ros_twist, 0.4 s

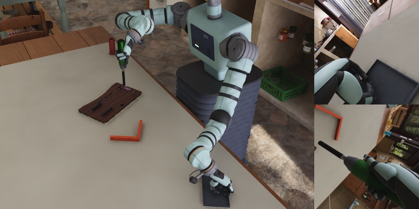R 557 -54 321, 80 -39 -46, 35 92 -17, 0, tips 57 79 66, 17 28 69, 4 21 56. L 414 582 4, -4 5 -100, 72 -69 -6, 4, tips 15 -27 90, 15 -52 91, 5 -36 62. Base. Camera 1012 1149 1003, -40 -70 -59, -87 49 0

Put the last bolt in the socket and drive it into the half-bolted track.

right_twist: {linear: {x: 0.000, y: 0.000, z: 0.000}, angular: {x: 0.00, y: 0.00, z: 0.00}}
right_gripper: {position: 0.000}
right_thumb: {thumb_x: 0.000, thumb_y: 0.000, thumb_z: 0.000}
right_index: {index_x: 0.000, index_y: 0.000, index_z: 0.000}
right_middle: {middle_x: 0.000, middle_y: 0.000, middle_z: 0.000}
left_twist: {linear: {x: 0.001, y: 0.001, z: -0.006}, angular: {x: 0.00, y: 0.00, z: 0.00}}
left_gripper: {position: 0.004}
left_thumb: {thumb_x: 0.000, thumb_y: 0.000, thumb_z: 0.000}
left_index: {index_x: 0.000, index_y: 0.000, index_z: 0.000}
left_middle: {middle_x: 0.000, middle_y: 0.000, middle_z: 0.000}
cmd_vel: {linear: {x: 0.000, y: 0.000}, angular: {z: 0.000}}
